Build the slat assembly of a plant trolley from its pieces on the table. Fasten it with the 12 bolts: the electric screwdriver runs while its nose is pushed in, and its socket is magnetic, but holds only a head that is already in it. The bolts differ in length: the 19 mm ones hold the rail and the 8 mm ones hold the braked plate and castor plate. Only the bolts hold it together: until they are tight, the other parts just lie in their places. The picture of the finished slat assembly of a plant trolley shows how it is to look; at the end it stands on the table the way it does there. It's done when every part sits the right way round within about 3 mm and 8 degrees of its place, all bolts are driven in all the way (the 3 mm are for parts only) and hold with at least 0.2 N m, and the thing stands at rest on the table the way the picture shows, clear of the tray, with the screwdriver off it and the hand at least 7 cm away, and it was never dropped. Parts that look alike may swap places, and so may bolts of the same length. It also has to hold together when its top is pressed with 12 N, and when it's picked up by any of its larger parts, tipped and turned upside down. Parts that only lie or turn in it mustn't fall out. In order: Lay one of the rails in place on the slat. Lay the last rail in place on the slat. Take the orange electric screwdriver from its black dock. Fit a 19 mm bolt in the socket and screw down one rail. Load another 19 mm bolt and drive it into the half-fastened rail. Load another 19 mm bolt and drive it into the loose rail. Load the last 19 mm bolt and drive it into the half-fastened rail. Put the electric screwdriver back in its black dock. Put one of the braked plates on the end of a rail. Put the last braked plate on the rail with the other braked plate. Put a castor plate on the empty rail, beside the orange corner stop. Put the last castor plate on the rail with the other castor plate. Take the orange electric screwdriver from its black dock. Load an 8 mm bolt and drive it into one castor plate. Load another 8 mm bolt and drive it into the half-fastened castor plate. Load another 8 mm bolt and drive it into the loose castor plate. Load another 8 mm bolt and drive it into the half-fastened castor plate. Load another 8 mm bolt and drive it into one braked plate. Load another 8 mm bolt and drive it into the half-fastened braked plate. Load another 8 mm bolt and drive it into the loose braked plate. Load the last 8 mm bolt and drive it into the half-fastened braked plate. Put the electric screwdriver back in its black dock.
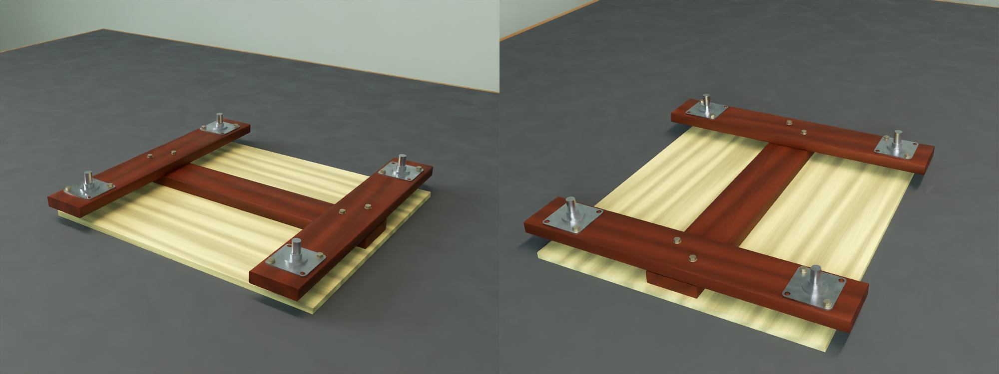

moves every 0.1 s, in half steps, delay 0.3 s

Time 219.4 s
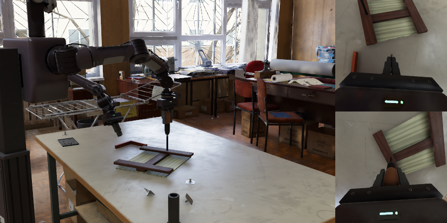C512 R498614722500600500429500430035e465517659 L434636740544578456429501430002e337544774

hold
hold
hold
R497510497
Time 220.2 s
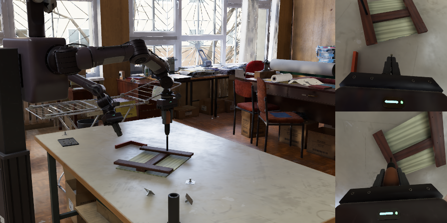C512 R498614722500600500429500430035e465518659 L434636740544578456429501430002e337544774

hold
hold
hold
hold
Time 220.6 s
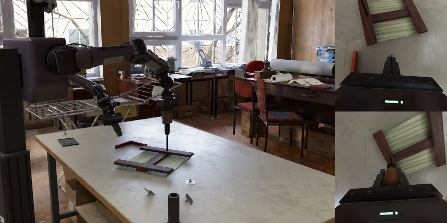C512 R498614722500600500429500430035e465518660 L434636740544578456429501430002e337544774

hold
hold
hold
hold
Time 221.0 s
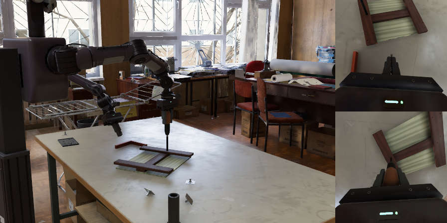C512 R498614722500600500429500430035e465518660 L434636740544578456429501430002e337544774

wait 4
R499506499
R499504499503498500500
R499502499503496500500
R497498497
R497496497501496499500
R497494497
R497490497
R499486499
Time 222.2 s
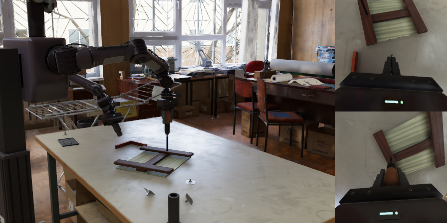C512 R498614722500600500430500429035e465517659 L434636740544578456429500430002e337544774

R497484497
R496488496
hold
hold
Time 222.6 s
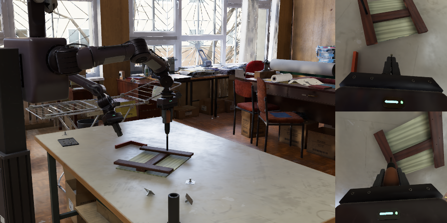C512 R498613722500600500431500428035e465516658 L434636740544578456429500430002e336544774

hold
R497496497
hold
hold
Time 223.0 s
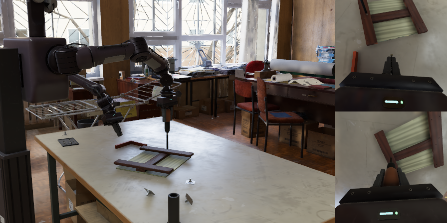C512 R498611722501600500431501428035e465515658 L434636740544578456429501430002e336544774

hold
hold
hold
hold
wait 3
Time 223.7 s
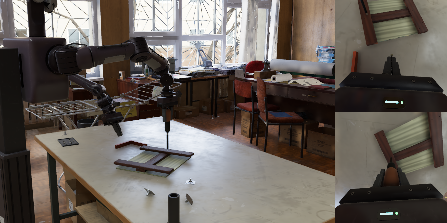C512 R498611722501600500431501428035e465515658 L434636740544578456429500430002e336544774

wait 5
R497490497
R496482496
R489472497503500503500
R479468496507500507500
R460472492514502514500
R441478489523502522500
R422486485530502529500
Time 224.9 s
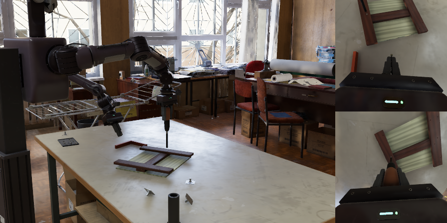C512 R497608722500600501431501428035e466514656 L434636740544578456429500430002e336544774

R409496484534502536500e526528399
R402498485537502539500
R401496487536502538500
R408496488533502535500
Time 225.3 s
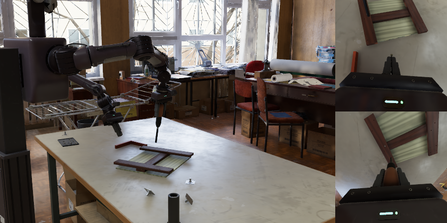C512 R485604720485597517430502429035e472514639 L434636740544578456429500430002e336544774

R422496491529500528500
R445496493521500521500
R465496496513500515500
R482498496
